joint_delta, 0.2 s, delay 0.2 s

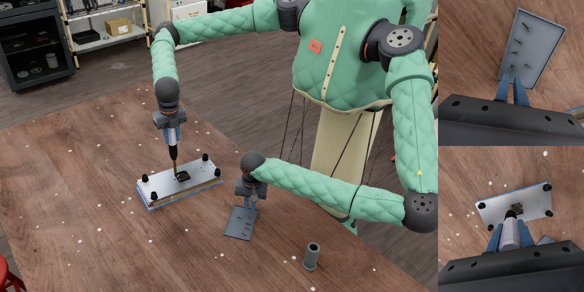R joints 71 47 -78 110 -103 92 -17, 725 -188 222, 0 0 -100, -98 19 0, 29. L joints 56 43 -85 116 -120 84 114, 602 122 39, 0 0 -100, 65 -76 0, 12. Torso joints 755. Base. Camera 1261 790 1061, -48 -62 -62, -79 61 0

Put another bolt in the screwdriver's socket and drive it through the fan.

R499499498500496499501490 L494502501492496494504500 B500500500
